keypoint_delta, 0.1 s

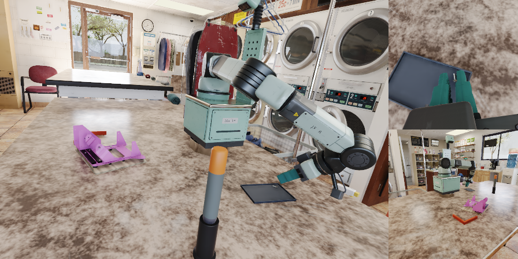R 330 320 629, -48 69 54, 75 0 66, 12. Camera 371, 3 28 96, 99 -10 0

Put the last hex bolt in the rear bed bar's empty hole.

R498503501500501500500501500
